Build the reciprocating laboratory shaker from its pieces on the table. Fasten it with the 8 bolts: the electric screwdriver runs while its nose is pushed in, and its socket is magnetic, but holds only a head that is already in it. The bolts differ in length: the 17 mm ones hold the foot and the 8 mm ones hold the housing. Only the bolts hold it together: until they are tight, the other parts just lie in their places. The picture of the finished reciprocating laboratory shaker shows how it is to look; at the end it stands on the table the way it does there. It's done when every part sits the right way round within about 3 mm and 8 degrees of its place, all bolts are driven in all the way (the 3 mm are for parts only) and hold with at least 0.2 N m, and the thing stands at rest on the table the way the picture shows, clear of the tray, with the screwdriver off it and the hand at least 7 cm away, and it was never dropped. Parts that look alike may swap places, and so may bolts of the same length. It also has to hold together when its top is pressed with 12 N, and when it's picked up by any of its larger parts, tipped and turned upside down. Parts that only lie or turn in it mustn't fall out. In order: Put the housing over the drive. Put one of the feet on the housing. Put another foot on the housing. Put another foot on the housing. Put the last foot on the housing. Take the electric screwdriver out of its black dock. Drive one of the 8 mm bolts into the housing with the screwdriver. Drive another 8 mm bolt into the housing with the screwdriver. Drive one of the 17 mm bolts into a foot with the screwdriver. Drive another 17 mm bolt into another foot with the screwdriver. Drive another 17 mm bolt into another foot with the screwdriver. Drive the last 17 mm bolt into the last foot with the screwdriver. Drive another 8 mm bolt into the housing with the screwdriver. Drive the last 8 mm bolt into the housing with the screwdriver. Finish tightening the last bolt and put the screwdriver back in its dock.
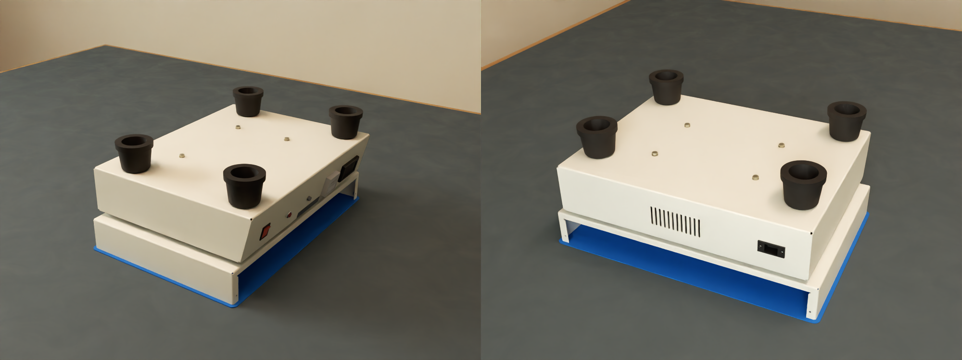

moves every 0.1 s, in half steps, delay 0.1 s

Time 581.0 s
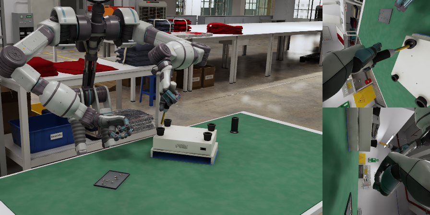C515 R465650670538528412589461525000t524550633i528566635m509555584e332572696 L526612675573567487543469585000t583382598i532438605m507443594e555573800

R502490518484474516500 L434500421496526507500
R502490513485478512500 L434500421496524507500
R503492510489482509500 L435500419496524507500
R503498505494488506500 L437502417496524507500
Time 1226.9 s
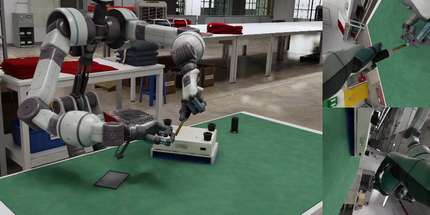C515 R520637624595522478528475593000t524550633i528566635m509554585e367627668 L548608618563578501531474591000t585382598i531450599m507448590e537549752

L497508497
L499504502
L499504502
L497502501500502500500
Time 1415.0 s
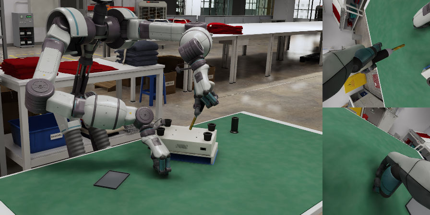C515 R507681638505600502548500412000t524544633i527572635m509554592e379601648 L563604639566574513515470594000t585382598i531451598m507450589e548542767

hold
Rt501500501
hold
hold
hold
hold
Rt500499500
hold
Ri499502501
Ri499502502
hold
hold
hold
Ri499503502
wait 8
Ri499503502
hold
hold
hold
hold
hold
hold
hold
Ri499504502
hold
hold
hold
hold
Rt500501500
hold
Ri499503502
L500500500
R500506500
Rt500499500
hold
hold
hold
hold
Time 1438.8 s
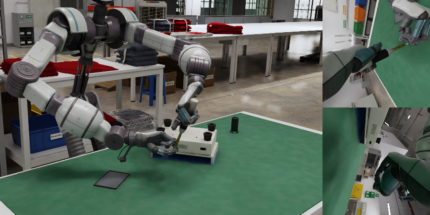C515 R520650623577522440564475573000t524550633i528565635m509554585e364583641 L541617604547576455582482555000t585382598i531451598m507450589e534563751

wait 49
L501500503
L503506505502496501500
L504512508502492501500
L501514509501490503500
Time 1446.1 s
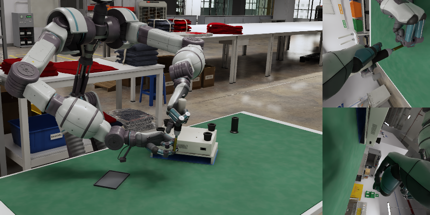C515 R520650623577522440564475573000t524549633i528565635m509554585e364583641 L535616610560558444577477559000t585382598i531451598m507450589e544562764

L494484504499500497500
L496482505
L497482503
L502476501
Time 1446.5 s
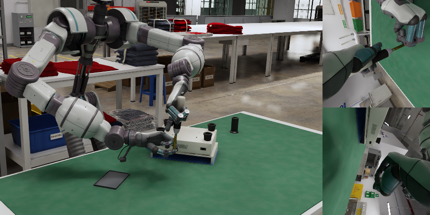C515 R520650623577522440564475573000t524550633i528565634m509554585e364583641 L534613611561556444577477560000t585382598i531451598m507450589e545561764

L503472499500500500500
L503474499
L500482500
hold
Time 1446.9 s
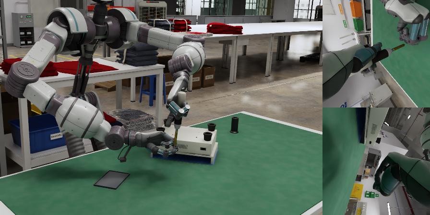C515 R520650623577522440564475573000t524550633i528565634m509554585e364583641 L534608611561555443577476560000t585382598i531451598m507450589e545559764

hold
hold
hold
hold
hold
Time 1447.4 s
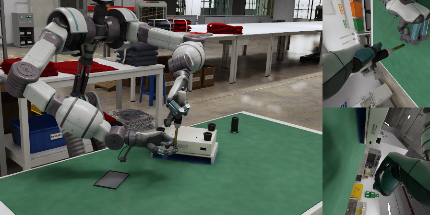C515 R520650623577522440564475573000t524550633i528565634m509554585e364583641 L534608611561556444577476560000t585382598i531451598m507450589e545559764

hold
hold
hold
hold
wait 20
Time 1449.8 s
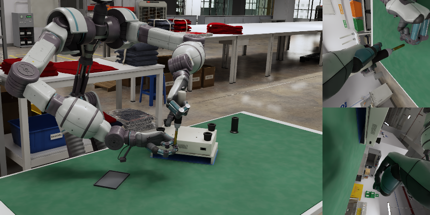C515 R520650623577522440564475573000t524550633i528565634m509554585e364583641 L534608611561556444577476560000t585382598i531451598m507450589e545559764

hold
hold
hold
hold
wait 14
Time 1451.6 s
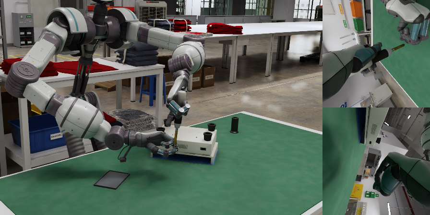C515 R520650623577522440564475573000t524550633i528565634m509554585e364583641 L534608611561556444577476560000t585382598i531451598m507450589e545559764

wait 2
L499496502
R495500503 L503496510e506492506
R487500506 L506494519
R475500504 L514496539500498500500
R462498500 L521496556
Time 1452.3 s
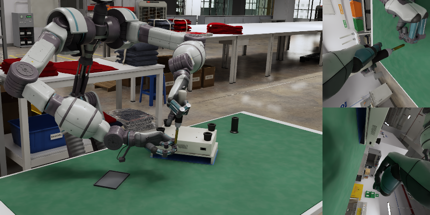C515 R517650623577522440564475572000t524550633i528565634m509554585e362583641 L536608616562555444576476560000t585382598i531451598m507450589e548558768

R446494484 L531500578501498498500
R436490472 L535502590501498498500e548500584
R427488459 L536506601501498498500
R425490453 L537508603501498498500
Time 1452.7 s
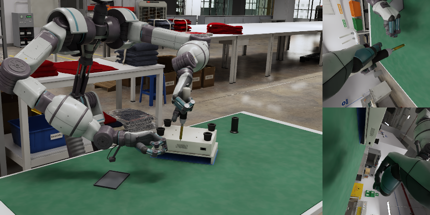C515 R506648618577522440564475572000t524550633i528565634m509554585e353578641 L542608632563554444575475561000t585382598i531451598m507450589e557559784

R424484449 L537510601501496498500e536506599
R426486452 L538512599501496498500
R435486455 L536510601501498498500
R443490462 L534510605501498498500e524504603
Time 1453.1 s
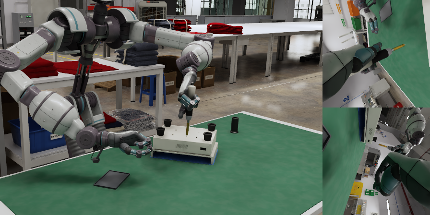C515 R491646608577522440564475573000t524550633i528565634m509554585e343570642 L550611652565552445573474563000t585382598i531451598m507450589e563561805

R459492471 L537508603499496497500
R471496480 L539510602e516498603
R487498489 L539514602501498498500
R496498494 L540510600501498498500
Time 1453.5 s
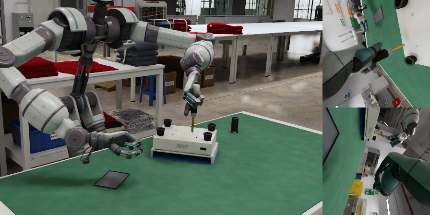C515 R484644604577522440564475573000t524550633i528565634m509554585e339568643 L558613676568549445572473564000t585382598i531451598m507450589e567562827

L536510593501496498500
L532510580e498492582
L521506558
L513502536
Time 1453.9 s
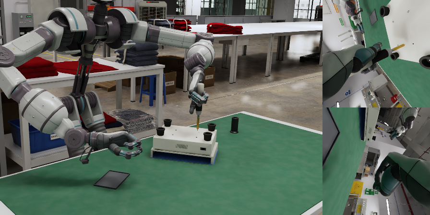C515 R484644604577522440564475573000t524550633i528565634m509554585e340568643 L564614690569548446570473566000t585382598i531451598m507450589e566561844

L505504516
L503500505
L500498500500500500500
hold
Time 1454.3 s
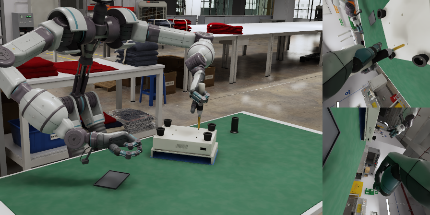C515 R484645603577522440564475573000t524550633i528565634m509554585e340568643 L564615692569548446570473566000t585382598i531451598m507450589e566561846

hold
hold
hold
hold
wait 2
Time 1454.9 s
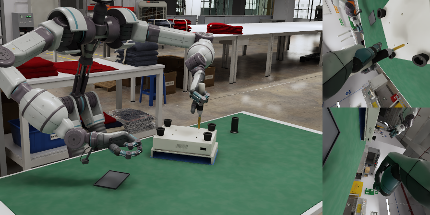C515 R484644603577522440564475573000t524550633i528565634m509554585e340568643 L564615692569548446570473566000t585382598i531451598m507450589e566561847

hold
hold
hold
hold
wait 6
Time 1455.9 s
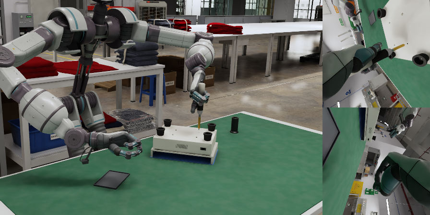C515 R484644603577522440564475573000t524550633i528565634m509554585e340568643 L564615692569548446570473566000t585382598i531451598m507450589e566561847

hold
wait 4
L500502500
L502506501
L501510503
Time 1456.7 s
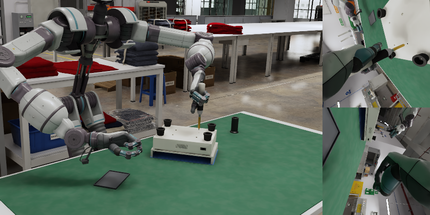C515 R484644603577522440564475573000t524550633i528565634m509554585e340568643 L565616692569548446570473566000t585382598i531451598m507450589e566562846

L501510503
L499508502
L498506499
L498504499
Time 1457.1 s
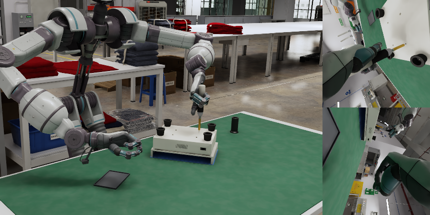C515 R484644603577522440564475573000t524550633i528565634m509554585e340568643 L565617693569548446570473566000t585382598i531451598m507450589e566563847

L497504501
L499502502
L499502502
hold
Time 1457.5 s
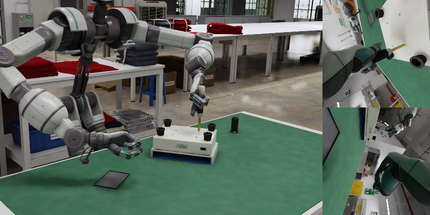C515 R484644603577522440564475573000t524550633i528565634m509554585e340568643 L565618693569548446570473566000t585382598i531451598m507450589e566563847

hold
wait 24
L500500500500500500500
L501504498
L502508501500500500500
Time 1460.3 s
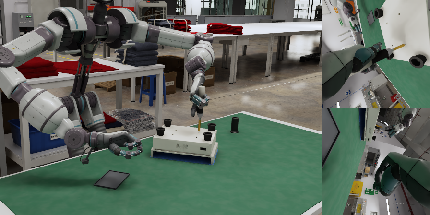C515 R484644603577522440564475573000t524550633i528565634m509554585e340568643 L565619692569547446570473566000t585382598i531451598m507450589e566564847

L502506501498500499500
L502504501
hold
R500500500 L500506500501500498500
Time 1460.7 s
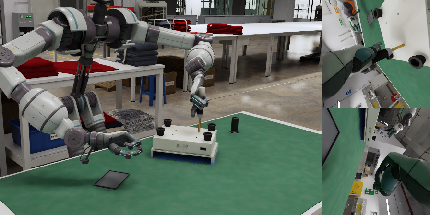C515 R484644604577522440564475573000t524550633i528565634m509554585e340568643 L565620693569547446570473566000t585382598i531451598m507450589e565565847

hold
hold
L501502498
L499502497
L501504496
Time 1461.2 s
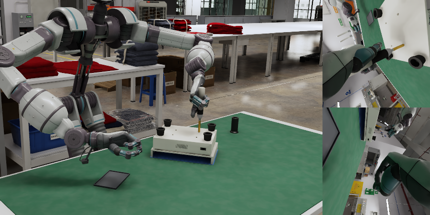C515 R484644604577522440564475573000t524550633i528565634m509554585e340568643 L565620692569547446570472566000t584382598i531451598m507450589e566565846

hold
L503502499
L504502501
hold
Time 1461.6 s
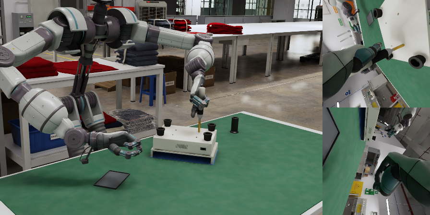C515 R484644604577522440564475573000t524550633i528565634m509554585e340568643 L565620692569548446570472566000t584382598i531451598m507450589e566564846

L502504501
L500504500
hold
L498504499
L499504497
hold
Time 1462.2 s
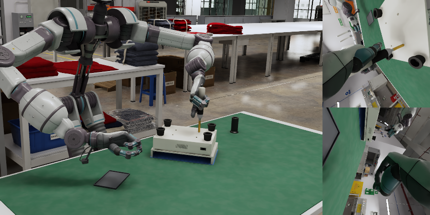C515 R484644604577522440564475573000t524550633i528565634m509554585e340568643 L565620692569548446570472566000t584382598i531451598m507450589e566565846

L503504497
L504504499
L504506499
L504506501
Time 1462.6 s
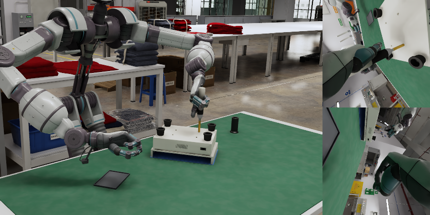C515 R484644604577522440564475573000t524550633i528565634m509554585e340568643 L565620692569548446570472566000t584382598i531451598m507450589e566564846

hold
L502504501
L500504500
hold
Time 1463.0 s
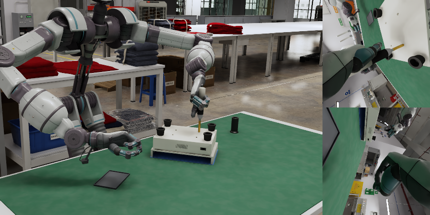C515 R484644604577522440564475573000t524550633i528565634m509554585e340568643 L565620693569548446570473566000t584382598i531451598m507450589e566564846

hold
L500506500
hold
hold
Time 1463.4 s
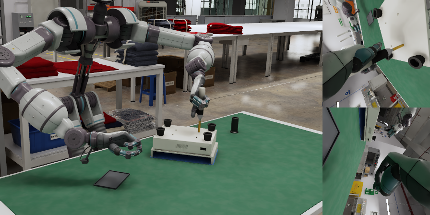C515 R484644604577522440564475573000t524550633i528565634m509554585e340568643 L565620693569548446570473566000t584382598i531451598m507450589e565565847

hold
hold
L501506498
hold
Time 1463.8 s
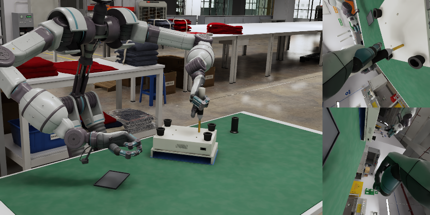C515 R484644604577522440564475573000t524550633i528565634m509554585e340568643 L565620693569548446570473566000t584382598i531451598m507450589e565565846

hold
hold
L500506500
hold
